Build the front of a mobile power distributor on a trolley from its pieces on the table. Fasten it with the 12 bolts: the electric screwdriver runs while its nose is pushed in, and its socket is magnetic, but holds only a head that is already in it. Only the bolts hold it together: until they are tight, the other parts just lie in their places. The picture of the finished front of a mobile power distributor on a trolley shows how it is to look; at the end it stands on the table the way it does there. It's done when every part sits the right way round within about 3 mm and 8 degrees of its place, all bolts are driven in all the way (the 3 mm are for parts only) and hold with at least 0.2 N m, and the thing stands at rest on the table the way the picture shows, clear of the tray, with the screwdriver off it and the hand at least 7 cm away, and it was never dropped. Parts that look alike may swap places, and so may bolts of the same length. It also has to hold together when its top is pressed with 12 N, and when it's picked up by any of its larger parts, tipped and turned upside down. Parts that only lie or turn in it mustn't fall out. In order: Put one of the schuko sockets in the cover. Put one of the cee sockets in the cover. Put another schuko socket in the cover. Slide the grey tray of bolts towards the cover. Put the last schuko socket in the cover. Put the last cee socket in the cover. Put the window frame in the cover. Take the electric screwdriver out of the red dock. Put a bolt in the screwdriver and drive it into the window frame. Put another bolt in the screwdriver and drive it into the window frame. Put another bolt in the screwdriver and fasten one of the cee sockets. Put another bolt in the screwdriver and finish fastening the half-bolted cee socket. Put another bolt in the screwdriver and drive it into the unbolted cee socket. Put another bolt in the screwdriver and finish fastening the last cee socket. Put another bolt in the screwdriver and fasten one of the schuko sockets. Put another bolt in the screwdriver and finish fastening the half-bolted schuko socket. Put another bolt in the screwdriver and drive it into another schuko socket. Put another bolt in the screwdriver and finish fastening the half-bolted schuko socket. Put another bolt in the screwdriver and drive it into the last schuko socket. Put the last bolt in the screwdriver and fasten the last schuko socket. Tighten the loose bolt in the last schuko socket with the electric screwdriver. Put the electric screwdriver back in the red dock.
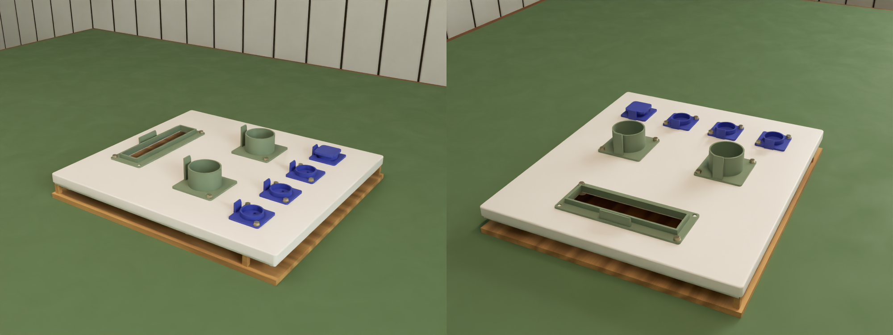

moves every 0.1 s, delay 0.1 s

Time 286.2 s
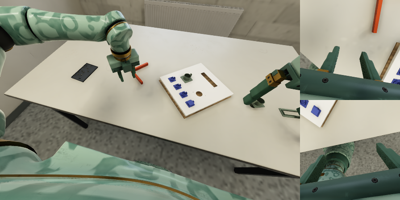C558 R572562283501600499596499473110e628518239 L471594338498600506591499542046e399529315 E515558

L489496497497500499500
L496499499
hold
hold
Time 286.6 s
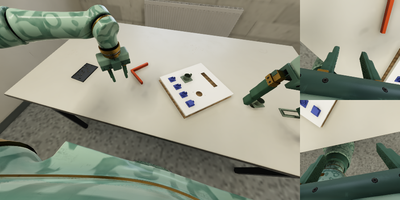C558 R572562283501600499596499473110e628518239 L467593336499600502591500542046e396529313 E515558

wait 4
B502499500
B505497500
B509496500
B513494500
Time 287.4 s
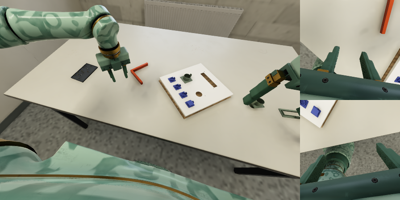C558 R572561283501600499596499473110e629518240 L467593336499600502591500542046e397529314 E515558

B517492500
B519490500
B521489500
B524488500
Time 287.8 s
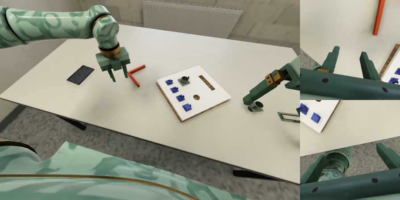C558 R572562283501600499596499473110e629518240 L467593336499600502591500542046e397529314 E515558

B525487500
B524487500
B524488500
B523489500
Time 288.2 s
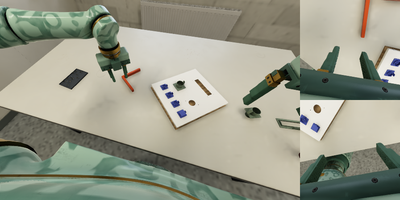C558 R572562283501600499596499473110e629518240 L467593336499600502591500542046e397529314 E515558

B520490500
B517492500
B514493500
B510495500
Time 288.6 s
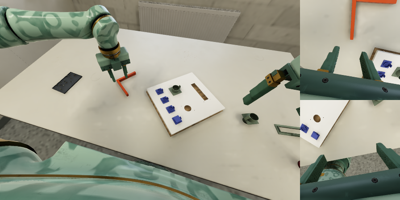C558 R572562283501600499596499473110e628518239 L467593336499600502591500542046e396529314 E515558

L500499499 B506497500
hold
hold
hold
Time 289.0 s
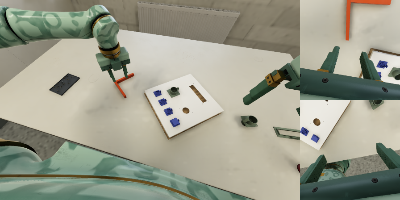C558 R572562283501600499596499473110e628518239 L467592336499600502591500542046e396529313 E515558

hold
hold
hold
hold
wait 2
